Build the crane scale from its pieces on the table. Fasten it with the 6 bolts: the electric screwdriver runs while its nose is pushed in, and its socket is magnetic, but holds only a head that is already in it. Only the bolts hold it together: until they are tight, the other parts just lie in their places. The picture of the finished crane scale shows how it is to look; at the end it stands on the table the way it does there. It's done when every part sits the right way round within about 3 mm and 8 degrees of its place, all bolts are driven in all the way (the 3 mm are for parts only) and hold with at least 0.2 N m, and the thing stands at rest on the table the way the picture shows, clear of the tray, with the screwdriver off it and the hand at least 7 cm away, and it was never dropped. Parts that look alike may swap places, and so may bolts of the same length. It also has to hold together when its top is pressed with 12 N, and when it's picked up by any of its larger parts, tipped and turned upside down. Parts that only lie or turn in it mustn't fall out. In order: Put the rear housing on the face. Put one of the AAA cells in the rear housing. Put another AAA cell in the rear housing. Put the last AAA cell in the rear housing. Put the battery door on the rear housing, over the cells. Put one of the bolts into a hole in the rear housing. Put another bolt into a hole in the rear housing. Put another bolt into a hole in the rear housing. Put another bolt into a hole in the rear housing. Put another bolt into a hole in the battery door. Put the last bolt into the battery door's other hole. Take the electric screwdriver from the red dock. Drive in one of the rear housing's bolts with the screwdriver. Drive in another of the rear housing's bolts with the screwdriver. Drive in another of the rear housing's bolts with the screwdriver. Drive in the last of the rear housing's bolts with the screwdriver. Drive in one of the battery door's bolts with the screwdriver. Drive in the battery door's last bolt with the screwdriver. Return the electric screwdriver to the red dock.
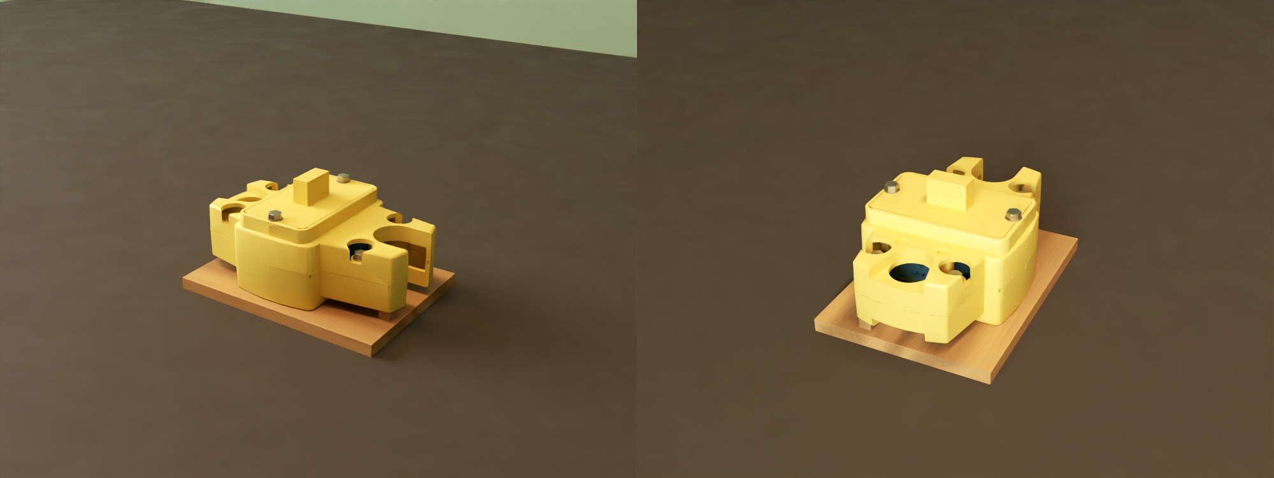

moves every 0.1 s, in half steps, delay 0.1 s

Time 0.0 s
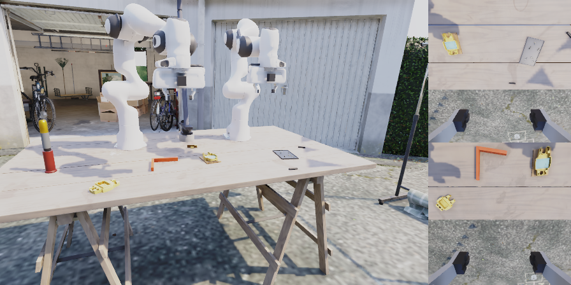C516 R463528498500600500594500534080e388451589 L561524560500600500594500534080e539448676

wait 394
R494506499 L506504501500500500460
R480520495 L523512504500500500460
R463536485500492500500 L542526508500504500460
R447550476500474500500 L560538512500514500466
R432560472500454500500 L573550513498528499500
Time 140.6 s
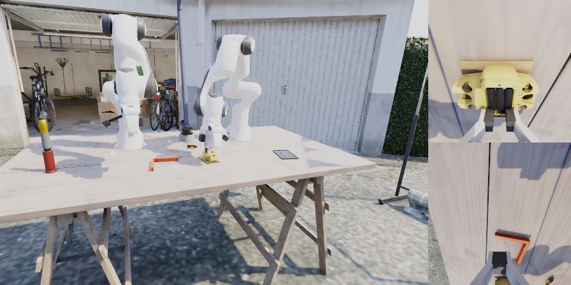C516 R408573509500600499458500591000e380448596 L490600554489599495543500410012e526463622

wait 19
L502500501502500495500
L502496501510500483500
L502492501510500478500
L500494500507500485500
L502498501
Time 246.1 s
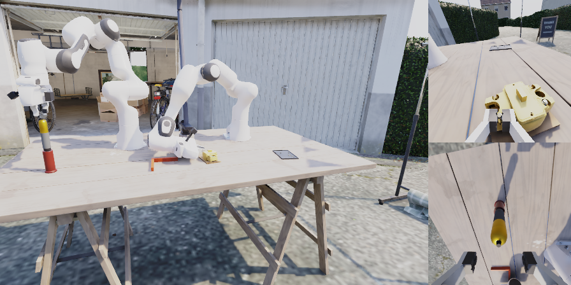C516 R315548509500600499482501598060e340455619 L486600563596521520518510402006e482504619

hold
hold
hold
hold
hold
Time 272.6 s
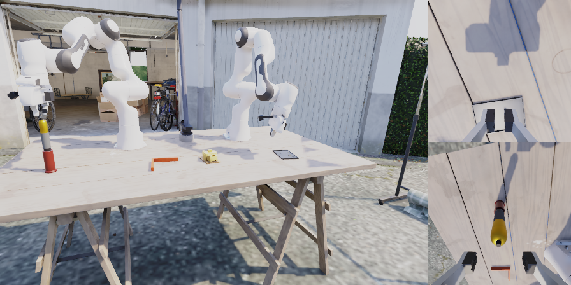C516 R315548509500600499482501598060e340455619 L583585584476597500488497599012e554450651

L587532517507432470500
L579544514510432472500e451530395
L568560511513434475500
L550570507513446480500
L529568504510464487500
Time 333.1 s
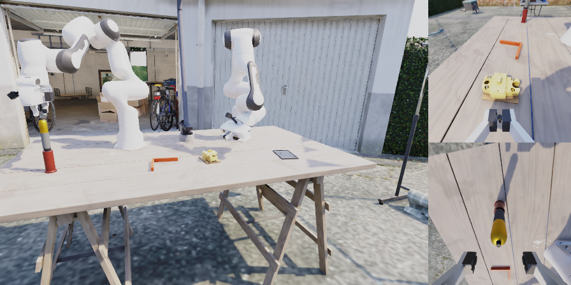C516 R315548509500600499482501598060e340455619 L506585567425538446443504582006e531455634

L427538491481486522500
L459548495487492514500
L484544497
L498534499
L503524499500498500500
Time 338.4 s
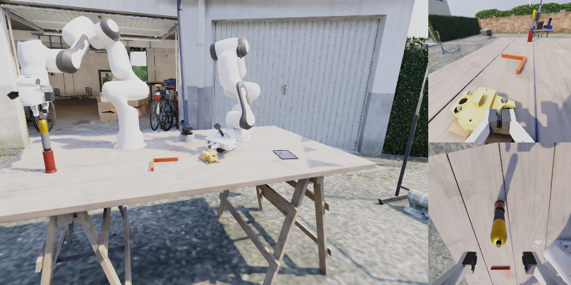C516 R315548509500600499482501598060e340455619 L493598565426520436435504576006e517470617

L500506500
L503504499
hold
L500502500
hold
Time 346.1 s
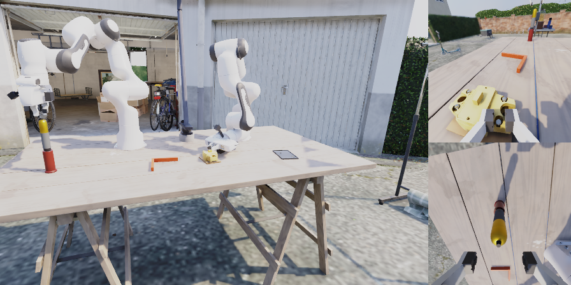C516 R315548509500600499482501598060e340455619 L493600565426520436435504576010e516471616

hold
L502496501
L505480502
L513460506501498498500e520462538
L528438506508494493500
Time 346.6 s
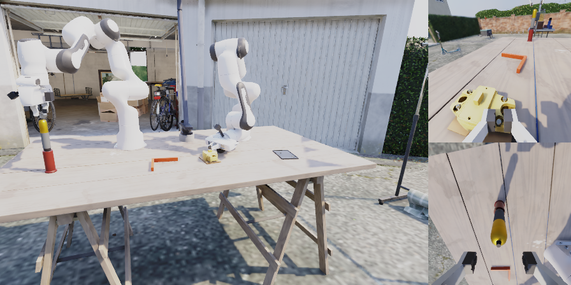C516 R315548509500600499482501598060e340455619 L494597566426520436435504576010e518467620

L546432505516490483504
L578448493524482476500
L602476487530478472500
L615498484535476472500
L618510487536476473500
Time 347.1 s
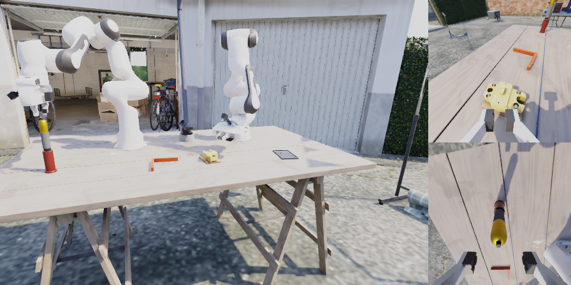C516 R315548509500600499482501598060e340455619 L512585565441544432426503567014e536452640

L620516492538476473500
L622516496538476473500
L621518504538476473503
L620522512539476476500
L620520521540474479495
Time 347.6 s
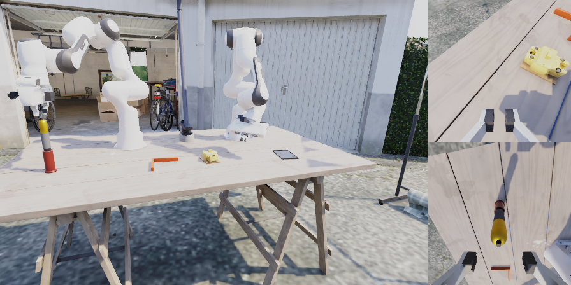C516 R315548509500600499482501598060e340455619 L543589565468576444414501551017e539452640

L618518529542476479500
L613518536542476479500
L607520539541478481500e494512475
L603520544540478483500e485512474
L601518550541478486500e470516469
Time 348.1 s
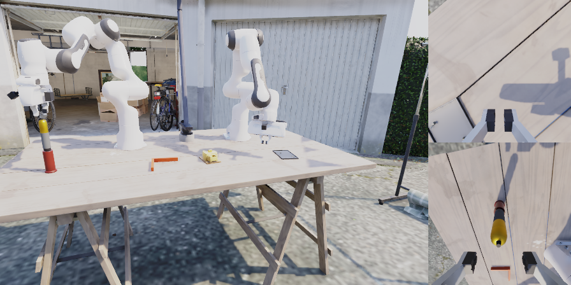C516 R315548509500600499482501598060e340455619 L572594573489596472405499532011e539455634

L597522552541478488500
L591530552541480488500
L568542539531484490500
L540548524519490493500
L517544512508496497500
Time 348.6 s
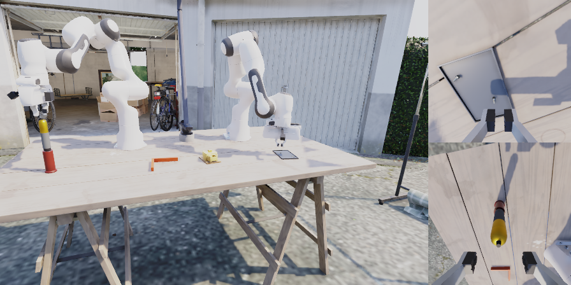C516 R315548509500600499482501598060e341455619 L594602585500600504401500515011e531465618

L505534504
L500518500
L500506500500500500500
hold
hold
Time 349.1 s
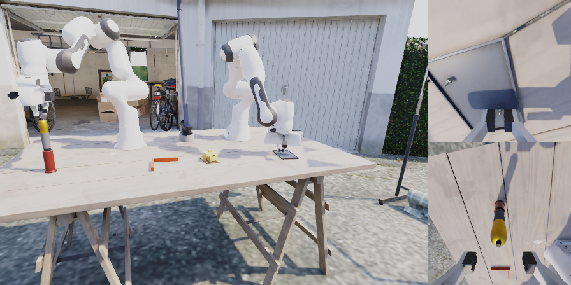C516 R315548509500600499482501598060e340455619 L595608586501600506401500514011e532468614

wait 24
L500502500
L500508500
L499514502
L499514502
L499510502
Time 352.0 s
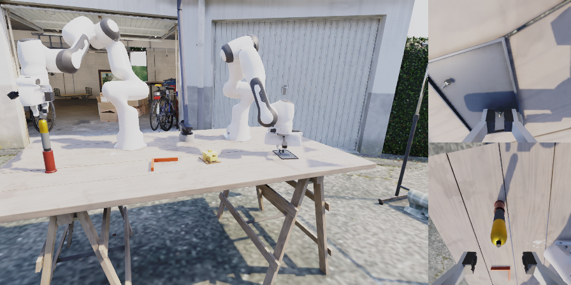C516 R315548509500600499482501598060e340455619 L595610586501600506401500514011e532470612

L502506501
L502504501
L500502500
hold
hold
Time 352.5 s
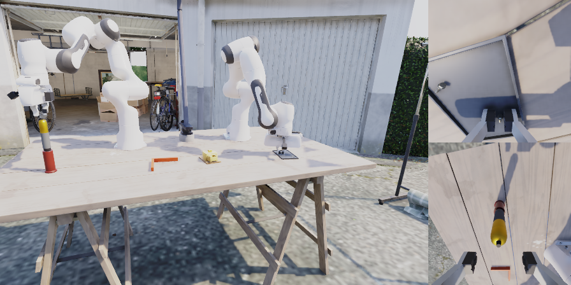C516 R315548509500600499482501598060e340455619 L595611586501600506401500514011e532470611

L500500500500500500489
hold
hold
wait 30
L500490500e490496507
L500472500
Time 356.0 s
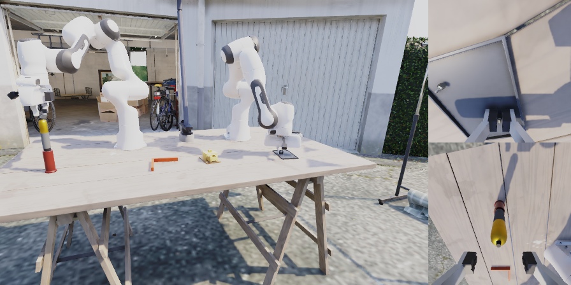C516 R315548509500600499482501598060e340455619 L595611586501600506401500514006e532470612

L489452495496512500500
L473438488490532502500
L455440482484552506500
L445454480481564509500
L439466479479570513500
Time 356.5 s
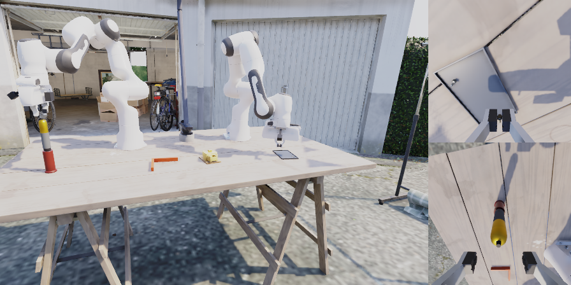C516 R315548509500600499482501598060e340455619 L588598583498600497409499541006e536457630

L433474479480572515500
L431480478481572518500
L428484479484572521500
L428486479487572525500
L428490481490572526500
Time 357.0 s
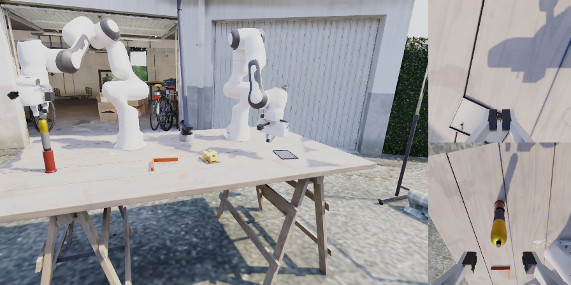C516 R315548509500600499482501598060e340455619 L571592578477597488454500589006e545452641

L428490481494574528500
L430490480498574528500
L431490478503572528500
L428490479506572527500e465520451
L426490480508572526500
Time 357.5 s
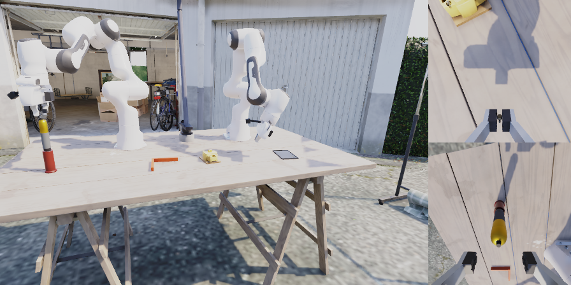C516 R315548509500600499482501598060e341455619 L552590572453588510520500598006e540454634

L425490482511574525500
L428490481515574524500
L431490482519572522500
L433490483522572519500
L433490483524574515500
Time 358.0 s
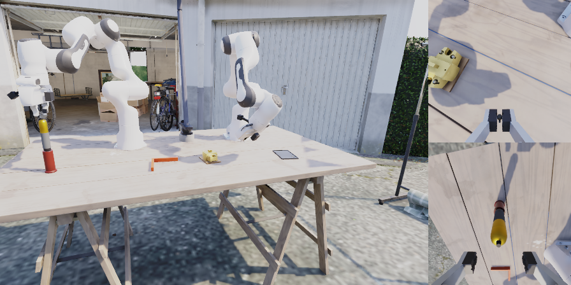C516 R315548509500600499482501598060e341455619 L533586568457575551577500563006e530463620

L433490483526574511500
L435492484527574508500e443562450
L438492483529574504500
L438492483529574500500
L436494482528574497500
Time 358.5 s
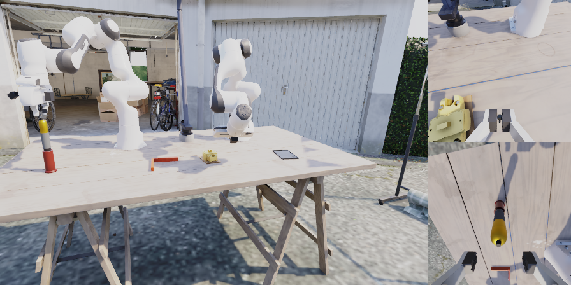C516 R315548509500600499482501598060e341455619 L517583563499557582600501501006e516478609

L434494481527574493500
L435498479527576488500e425580486
L436500476524576485500
L436508476523576482500
L436512476521576479500
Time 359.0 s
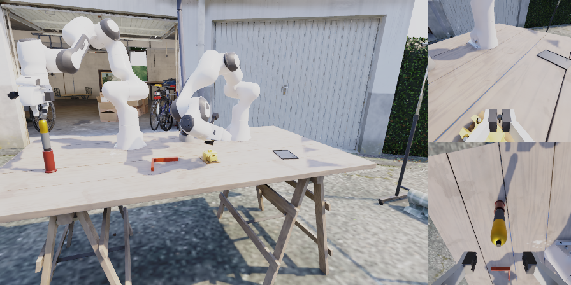C516 R315548509500600499482501598060e341455619 L500582557557537573579501438006e499496607

L442526478516568479500
L449542482510552483500
L469548486506532487500
R500500500 L487544494501516492500
L498532499
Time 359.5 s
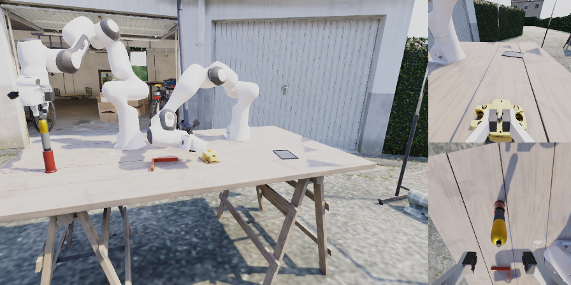C516 R315548509500600499482501598060e341455619 L488590552588520543543502410006e488512610

L499524502
L499514502
L500506500
L501502498499500502500
hold
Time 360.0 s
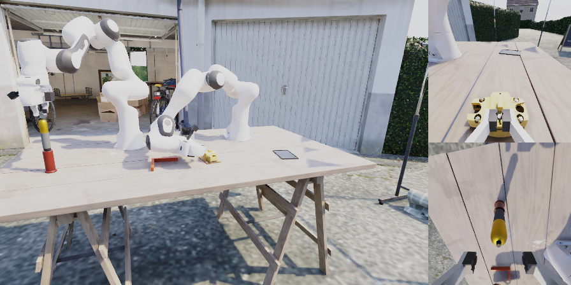C516 R315548509500600499482501598060e340455619 L487594552589520541542501409006e487514609

hold
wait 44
L500504500
L502508501
L502510501
L502508501
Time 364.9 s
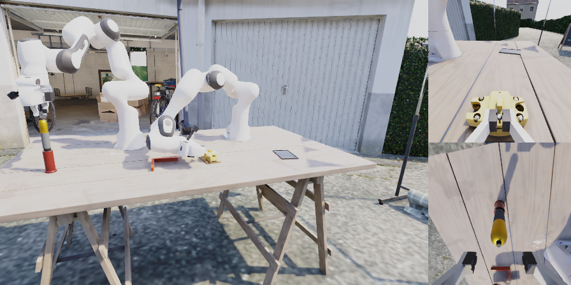C516 R315548509500600499482501598060e340455619 L488595552589520541542501409006e487515609

L500506500
L500504500
L500504500
hold
hold
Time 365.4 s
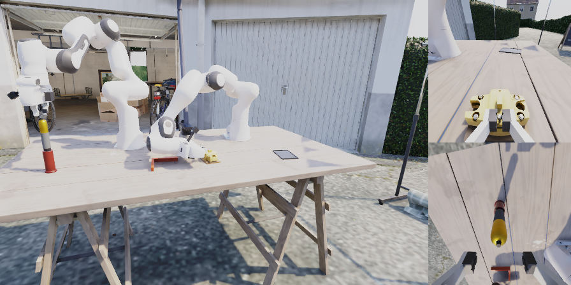C516 R315548509500600499482501598060e340455619 L488597552589520541542501409006e487515609

hold
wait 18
L500504500
L500508500
L500510500
L500508500
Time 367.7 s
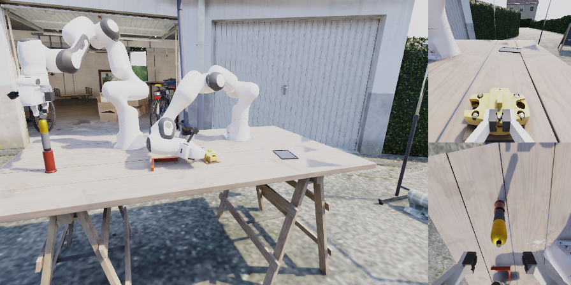C516 R315548509500600499482501598060e340455619 L488598552589520541542501409006e487517609

hold
L502502501
hold
hold
hold
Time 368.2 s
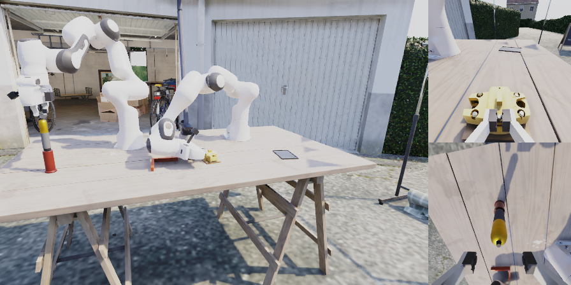C516 R315548509500600499482501598060e340455619 L488598552589520541542501409006e487517609

hold
hold
hold
hold
hold
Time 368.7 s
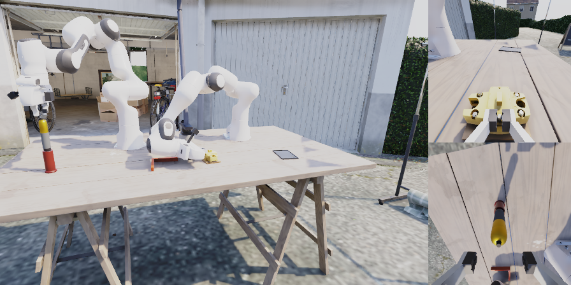C516 R315548509500600499482501598060e340455619 L488598552589520541542501409006e487517609

hold
hold
hold
hold
hold
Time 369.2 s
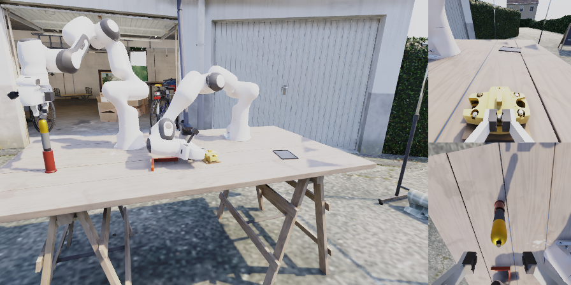C516 R315548509500600499482501598060e340455619 L488598552589520541542501409006e487517609

hold
hold
hold
hold
hold
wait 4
